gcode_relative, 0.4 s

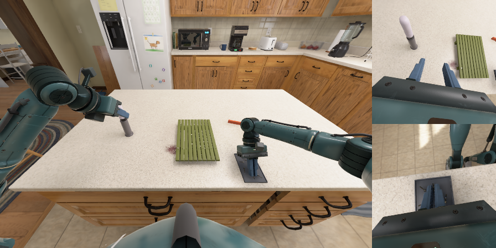R 401 -289 19, -61 -7 -79, -10 99 0, 6. L 491 246 262, 64 -11 -76, -17 -98 0, 45. Base. Head 0 39. Camera 115 0 520, 78 0 -63, 0 -100 0

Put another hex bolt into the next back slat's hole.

T1 G91 G1 X0.8 Y0.4 Z9.0 A0.0 B0.0 C0.0 S3.8
